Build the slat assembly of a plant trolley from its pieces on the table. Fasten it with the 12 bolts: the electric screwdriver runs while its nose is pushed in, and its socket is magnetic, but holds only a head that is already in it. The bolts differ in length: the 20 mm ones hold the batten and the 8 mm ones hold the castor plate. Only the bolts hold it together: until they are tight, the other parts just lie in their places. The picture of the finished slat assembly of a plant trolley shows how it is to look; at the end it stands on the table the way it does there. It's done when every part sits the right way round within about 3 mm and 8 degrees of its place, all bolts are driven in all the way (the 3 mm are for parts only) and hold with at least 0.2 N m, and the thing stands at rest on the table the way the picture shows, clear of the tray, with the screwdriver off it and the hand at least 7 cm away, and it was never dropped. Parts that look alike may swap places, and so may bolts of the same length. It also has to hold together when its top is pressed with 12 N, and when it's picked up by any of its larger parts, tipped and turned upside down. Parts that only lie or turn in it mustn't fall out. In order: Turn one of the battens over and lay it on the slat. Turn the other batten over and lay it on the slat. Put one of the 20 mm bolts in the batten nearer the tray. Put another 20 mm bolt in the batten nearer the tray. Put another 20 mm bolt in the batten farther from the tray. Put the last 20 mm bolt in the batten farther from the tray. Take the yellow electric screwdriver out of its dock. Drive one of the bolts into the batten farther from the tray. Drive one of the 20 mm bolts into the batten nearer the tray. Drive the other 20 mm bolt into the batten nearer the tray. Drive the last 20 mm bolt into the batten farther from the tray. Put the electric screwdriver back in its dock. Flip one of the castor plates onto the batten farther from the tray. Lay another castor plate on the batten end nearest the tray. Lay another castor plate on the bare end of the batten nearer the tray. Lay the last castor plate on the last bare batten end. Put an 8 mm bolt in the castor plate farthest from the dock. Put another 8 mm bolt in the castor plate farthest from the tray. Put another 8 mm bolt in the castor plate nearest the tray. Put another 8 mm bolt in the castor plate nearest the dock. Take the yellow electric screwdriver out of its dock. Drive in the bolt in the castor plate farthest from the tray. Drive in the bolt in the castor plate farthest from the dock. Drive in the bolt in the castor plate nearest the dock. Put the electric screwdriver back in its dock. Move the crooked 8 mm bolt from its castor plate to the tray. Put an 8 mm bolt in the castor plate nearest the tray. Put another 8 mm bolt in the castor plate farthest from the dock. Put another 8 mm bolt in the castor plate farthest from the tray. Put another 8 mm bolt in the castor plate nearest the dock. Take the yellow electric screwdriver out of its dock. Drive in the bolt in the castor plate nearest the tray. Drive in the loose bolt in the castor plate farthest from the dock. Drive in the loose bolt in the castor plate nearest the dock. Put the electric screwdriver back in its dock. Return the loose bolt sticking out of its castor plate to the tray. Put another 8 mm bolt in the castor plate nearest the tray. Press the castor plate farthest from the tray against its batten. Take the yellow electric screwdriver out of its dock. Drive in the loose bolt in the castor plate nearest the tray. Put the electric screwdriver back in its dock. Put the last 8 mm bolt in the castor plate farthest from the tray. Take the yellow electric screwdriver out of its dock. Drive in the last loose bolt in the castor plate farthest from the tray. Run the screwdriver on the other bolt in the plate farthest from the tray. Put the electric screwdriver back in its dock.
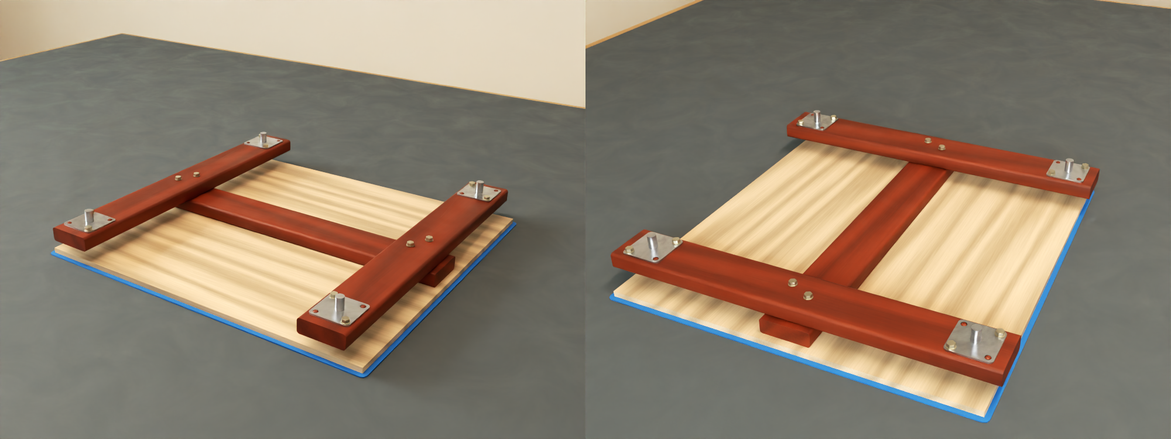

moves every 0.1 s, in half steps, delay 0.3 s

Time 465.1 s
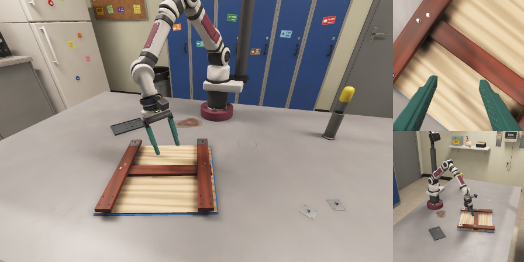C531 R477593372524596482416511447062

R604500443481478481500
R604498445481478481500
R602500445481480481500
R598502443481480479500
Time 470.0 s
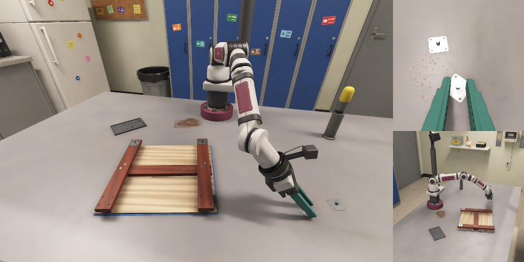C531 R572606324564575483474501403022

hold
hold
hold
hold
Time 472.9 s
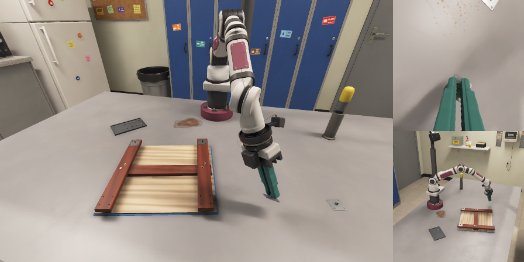C531 R542594327529594480553467422006

R434496507488448537500
R434496507492448537500
R434498507494448536500
R434496505496448536500
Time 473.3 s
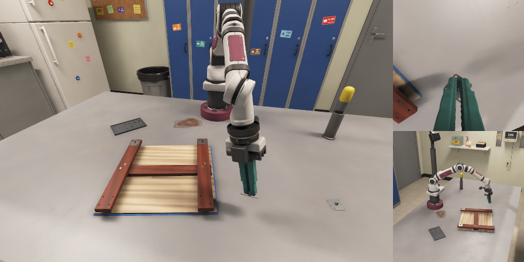C531 R530593328514597479582476448006

R434494505498446536500
R434492505500446536500
R436492502502446536500
R436494502504448536500
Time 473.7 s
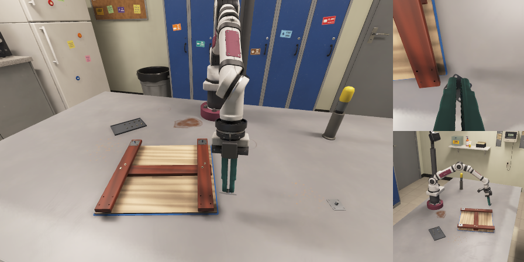C531 R515592329496597477599502490006

R438494502504448536500
R438494504506446536500
R436494506510446535500
R436494506512448535500
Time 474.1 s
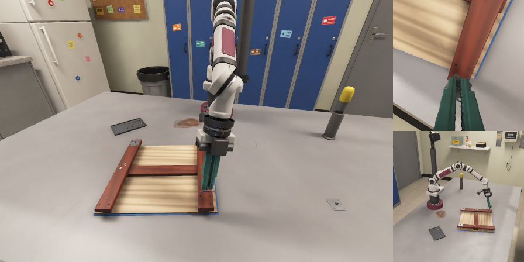C531 R503591330483595475594523524006

R438496506514448535500
R440498504516448535500
R438498502516450535500
R434498501518450535500
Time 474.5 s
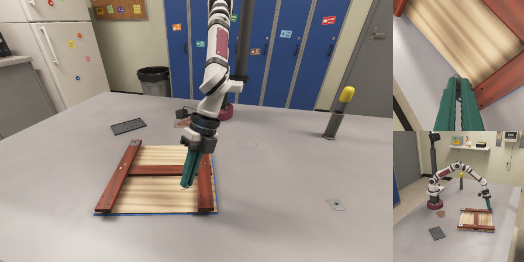C531 R488589332468591473565541564006

R432498505520448535500
R434498505522448533500
R436500504522450533500
R438500504524452532500
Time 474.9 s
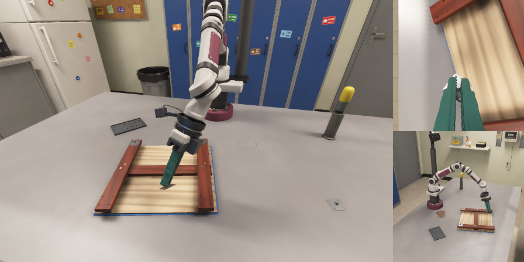C531 R477589332459587472531543585006

R438498508526452532500
R442498506526454532500
R446500504524458530500
R456508501520464525500
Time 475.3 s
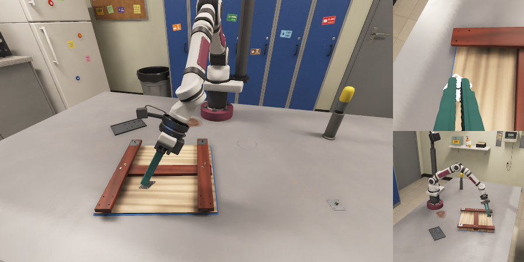C531 R463589334450581470488528595006

R466516500515472519500
R476522502511482513500
R484520501507488508500
R490516501504494504500
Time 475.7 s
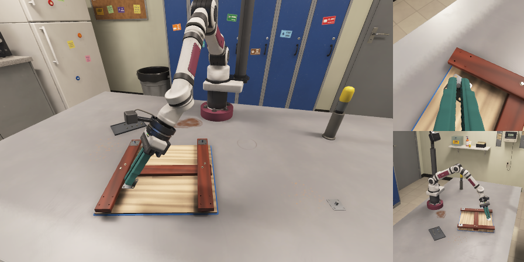C531 R452591335444576467455505589006

R496512500
R500508500
hold
hold
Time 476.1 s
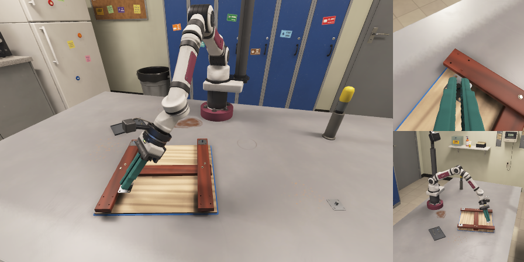C531 R449594335443575467450500586006

R500500500
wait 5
R498500500
R494502496
R487502493
R483502489
R477502486
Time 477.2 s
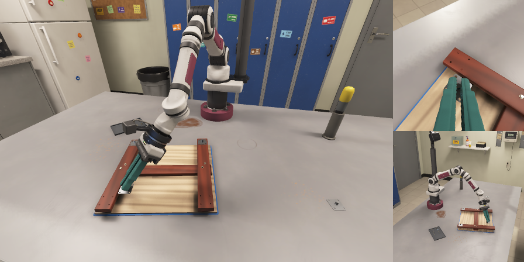C531 R449595335443575467450500587006

R469502482
R467504480
R471506482
R475504484
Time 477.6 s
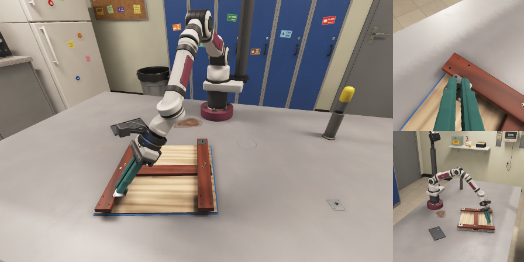C531 R445596332443575467450500587006

R481504489
R488504495
R494504496
hold
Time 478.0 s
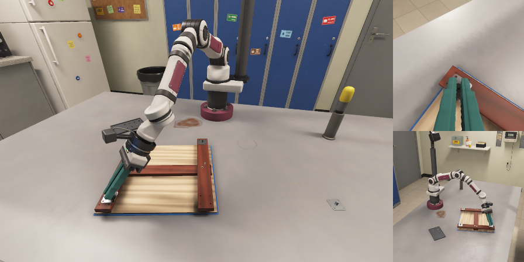C531 R439597329443575467450500587006

R500502498
R500504500
R500504500
R500504500
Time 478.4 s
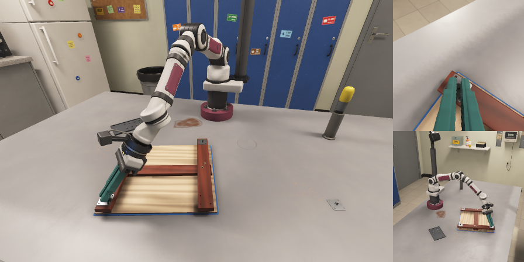C531 R438597328443575467450500587006

hold
hold
R500502498
hold
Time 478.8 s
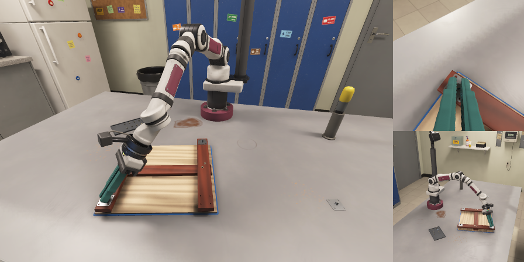C531 R438598328443575467450500587006

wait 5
R500502498500500500515
R500502498500500500508
hold
hold
R500500500
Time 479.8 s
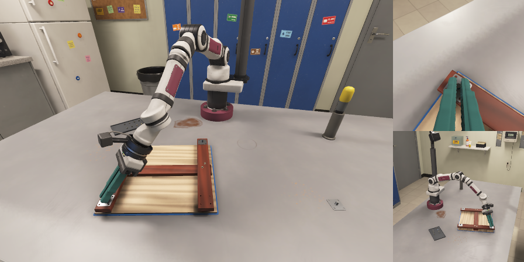C531 R438598328442575467450500587006

hold
R500496500498500500534
R500490500
R500484502
R500478500
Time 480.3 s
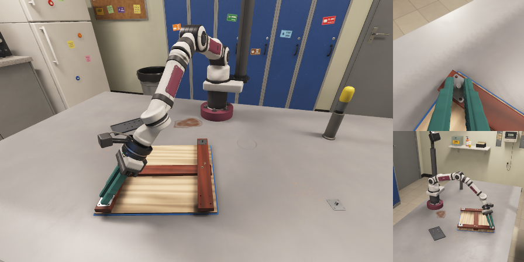C531 R438598328443575467450500587014

R500476500
R500482500
R500490500
R500494500
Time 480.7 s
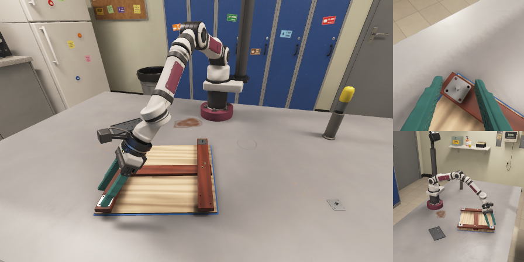C531 R438595328443575466450501587048

R502496500
hold
R500500500
hold
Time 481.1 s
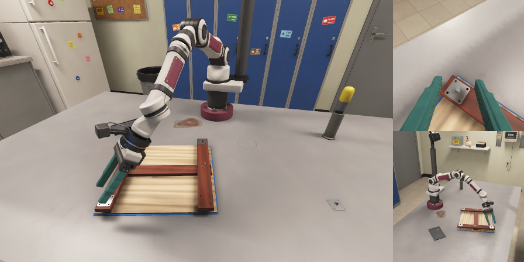C531 R438592328443575466450501587048

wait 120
R500498500500498500505
R504494500
R510490499
R524486498500498500500
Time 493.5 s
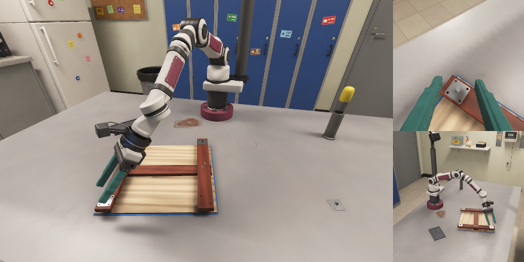C531 R438592328443575466450501587048

R540484499500496502504
R558486502498494502500
R577488505498492502503
R597490509498490502500
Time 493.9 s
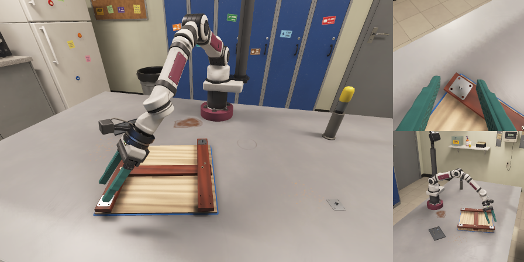C531 R443589328443574465448500585057

R609494511498490502500
R611500508496490502500
R611504506496488502500
R611506506498488502500
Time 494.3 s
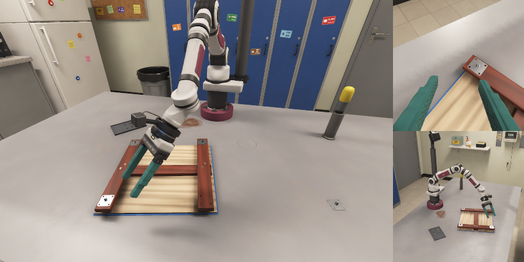C531 R462587329444572459442501582060

R615506506498488502505
R615506506496488502500
R617506506496488502500
R617506506496488502497
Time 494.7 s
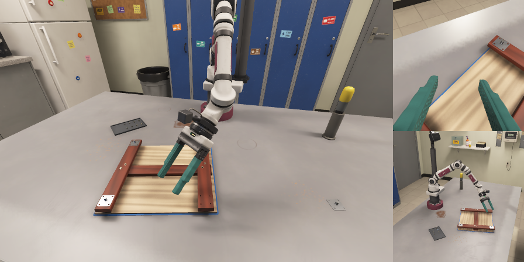C531 R486588330446569452435502576062

R613508504496488502500
R608508503496488502500
R608510503496488504500
R610510502496488504500
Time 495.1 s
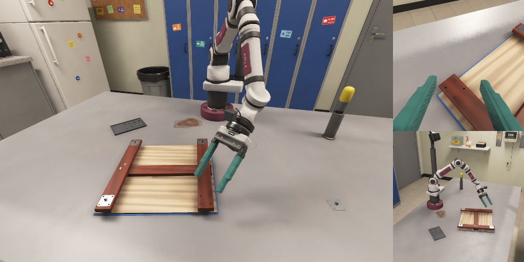C531 R508588331448566446430502571062

R613512504496488502500
R615514508498486502500
R613514510498486502500
R613512508496488502500
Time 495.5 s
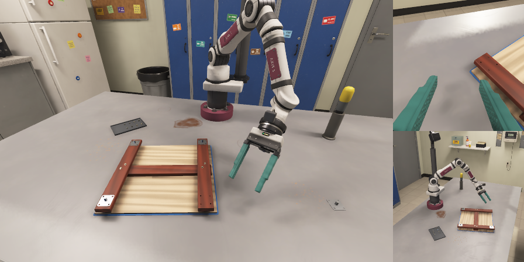C531 R531590332451563440424502565062

R615510506496488502500
R615510504496486502500
R615512504496486502500
R613514504496488502500
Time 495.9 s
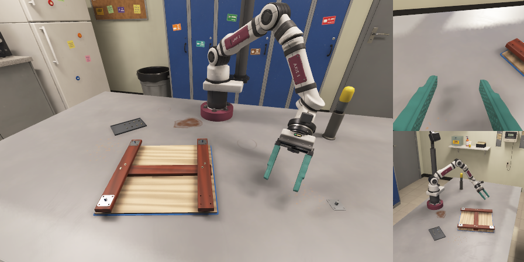C531 R558593334455560434418501557062

R609516505496488502500
R597518505496488502500
R579522505496490500500
R556524504498492500500
